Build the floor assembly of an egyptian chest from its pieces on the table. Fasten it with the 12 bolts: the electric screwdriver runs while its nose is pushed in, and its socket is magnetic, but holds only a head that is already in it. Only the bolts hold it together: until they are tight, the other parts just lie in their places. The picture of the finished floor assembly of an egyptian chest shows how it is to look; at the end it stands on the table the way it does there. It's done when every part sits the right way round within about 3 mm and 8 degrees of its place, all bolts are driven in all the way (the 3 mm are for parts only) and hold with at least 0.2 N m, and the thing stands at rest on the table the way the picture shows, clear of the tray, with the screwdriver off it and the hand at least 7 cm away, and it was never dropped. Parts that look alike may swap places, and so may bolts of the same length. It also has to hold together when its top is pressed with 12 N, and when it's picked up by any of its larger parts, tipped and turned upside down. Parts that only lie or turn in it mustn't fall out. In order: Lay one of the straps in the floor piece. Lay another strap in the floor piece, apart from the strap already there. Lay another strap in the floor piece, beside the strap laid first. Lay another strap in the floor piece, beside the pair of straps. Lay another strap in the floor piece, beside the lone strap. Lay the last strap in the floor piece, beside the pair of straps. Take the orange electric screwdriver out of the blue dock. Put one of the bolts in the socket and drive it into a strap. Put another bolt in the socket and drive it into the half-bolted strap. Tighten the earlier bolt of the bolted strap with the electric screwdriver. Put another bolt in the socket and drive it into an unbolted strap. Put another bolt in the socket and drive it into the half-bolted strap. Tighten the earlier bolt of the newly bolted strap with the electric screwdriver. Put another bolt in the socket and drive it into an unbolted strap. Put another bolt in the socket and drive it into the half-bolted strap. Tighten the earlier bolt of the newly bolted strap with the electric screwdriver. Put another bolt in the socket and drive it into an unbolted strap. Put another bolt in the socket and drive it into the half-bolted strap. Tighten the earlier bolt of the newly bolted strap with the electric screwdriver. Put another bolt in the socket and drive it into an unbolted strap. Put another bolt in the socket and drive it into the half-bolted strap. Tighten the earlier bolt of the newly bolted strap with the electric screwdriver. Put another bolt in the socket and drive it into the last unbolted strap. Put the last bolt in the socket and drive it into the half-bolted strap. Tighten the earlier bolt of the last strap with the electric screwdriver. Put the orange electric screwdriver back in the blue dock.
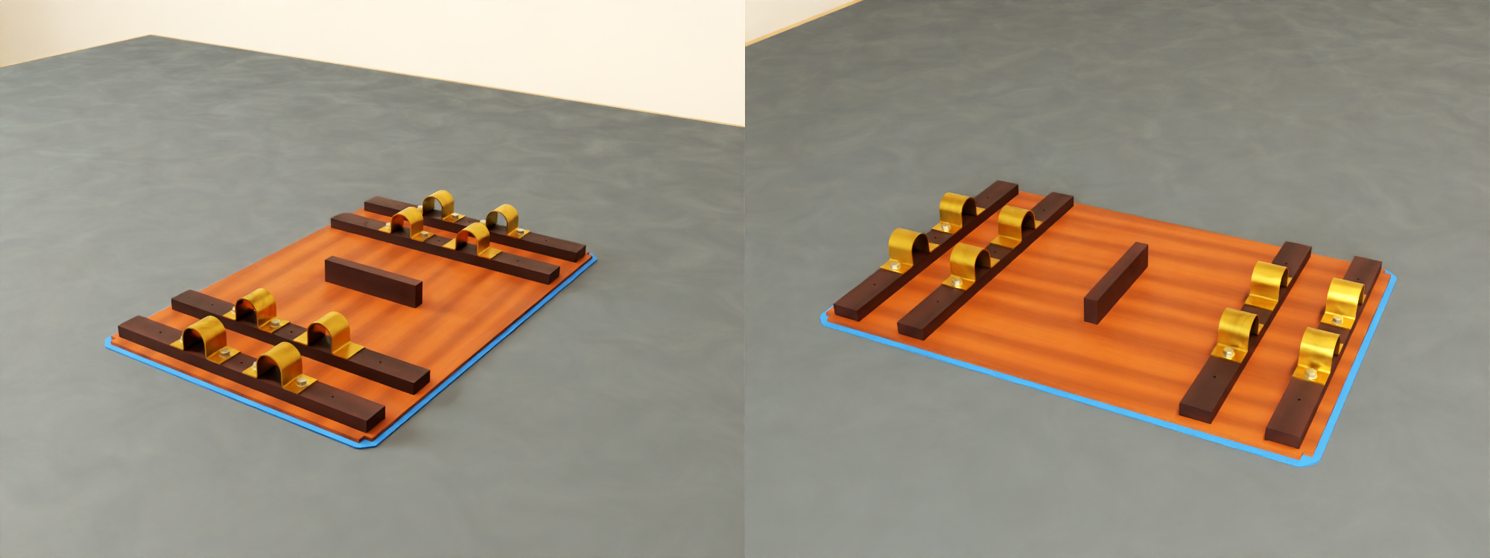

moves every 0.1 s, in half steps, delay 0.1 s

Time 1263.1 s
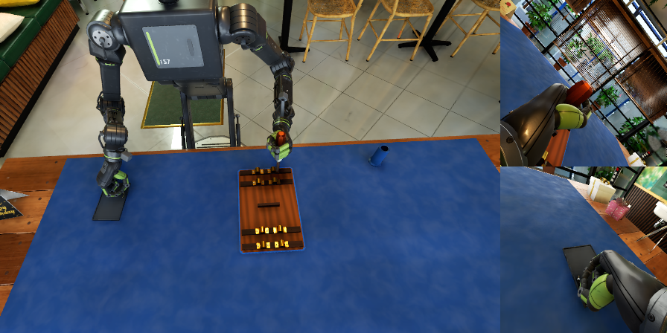C557 R379703353518597482428500431000t518543606i519552607m507545562r490543556l478542551e353683442 L508662363425495434434512574000t535436602i520463568m506464568r491468563l478470561e531670487

L500506500l500489485
L499506501
hold
hold
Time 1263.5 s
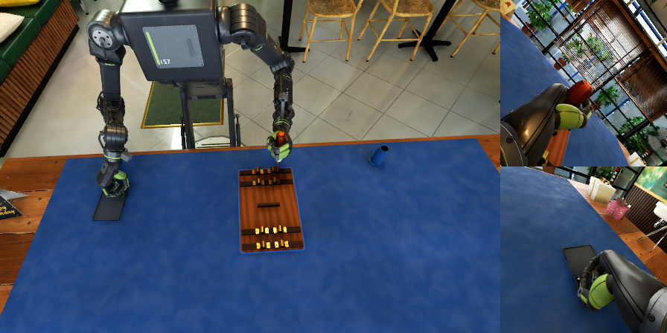C557 R379703353518597482428500431000t518543606i519552607m507545562r490543556l478542551e353683442 L508662363425496434434512574000t535436602i520463568m506464568r491468563l479470561e531670487

L499506499
hold
L499506499
L500506497i500490490
